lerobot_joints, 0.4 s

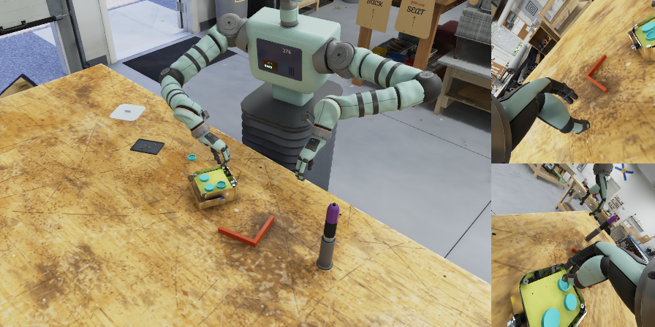R joints 65 32 -51 86 109 -74 -13, 496 18 123, -5 10 -99, 4 99 10, 6, tips 13 30 104, 21 49 106, 5 49 105. L joints 49 93 -49 134 72 -72 88, 441 300 171, -1 0 -100, -100 0 1, 44, tips 13 -11 105, 20 -67 105, 6 -68 105. Torso joints 225. Base. Camera 1424 748 1026, -65 -45 -61, -56 83 0
{"right_j1.pos": 65.4, "right_j2.pos": 32.3, "right_j3.pos": -51.1, "right_j4.pos": 85.8, "right_j5.pos": 109.4, "right_j6.pos": -74.2, "right_j7.pos": -13.4, "right_grip.pos": 7, "right_thumb_x.pos": 12.5, "right_thumb_y.pos": 30.4, "right_thumb_z.pos": 104.3, "right_index_x.pos": 20.9, "right_index_y.pos": 49.1, "right_index_z.pos": 105.7, "right_middle_x.pos": 5.4, "right_middle_y.pos": 48.7, "right_middle_z.pos": 105.0, "left_j1.pos": 49.0, "left_j2.pos": 92.6, "left_j3.pos": -48.7, "left_j4.pos": 133.8, "left_j5.pos": 72.2, "left_j6.pos": -71.6, "left_j7.pos": 88.1, "left_grip.pos": 55, "left_thumb_x.pos": 12.6, "left_thumb_y.pos": -10.9, "left_thumb_z.pos": 104.6, "left_index_x.pos": 19.9, "left_index_y.pos": -67.5, "left_index_z.pos": 105.4, "left_middle_x.pos": 5.5, "left_middle_y.pos": -67.6, "left_middle_z.pos": 105.4, "t1.pos": 225.3, "forward.pos": 0.0, "left.pos": 0.0, "turn_left.pos": 0.0}

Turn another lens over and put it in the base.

{"right_j1.pos": 69.6, "right_j2.pos": 25.6, "right_j3.pos": -52.4, "right_j4.pos": 73.4, "right_j5.pos": 111.8, "right_j6.pos": -79.0, "right_j7.pos": -23.2, "right_grip.pos": 27, "right_thumb_x.pos": 12.7, "right_thumb_y.pos": 22.2, "right_thumb_z.pos": 104.4, "right_index_x.pos": 19.6, "right_index_y.pos": 57.3, "right_index_z.pos": 105.3, "right_middle_x.pos": 5.4, "right_middle_y.pos": 56.9, "right_middle_z.pos": 105.1, "left_j1.pos": 49.0, "left_j2.pos": 92.6, "left_j3.pos": -48.6, "left_j4.pos": 133.8, "left_j5.pos": 72.2, "left_j6.pos": -71.5, "left_j7.pos": 88.1, "left_grip.pos": 55, "left_thumb_x.pos": 12.8, "left_thumb_y.pos": -10.5, "left_thumb_z.pos": 104.6, "left_index_x.pos": 19.9, "left_index_y.pos": -67.3, "left_index_z.pos": 105.4, "left_middle_x.pos": 5.5, "left_middle_y.pos": -67.4, "left_middle_z.pos": 105.3, "t1.pos": 225.3, "forward.pos": 0.0, "left.pos": 0.2, "turn_left.pos": 0.0}
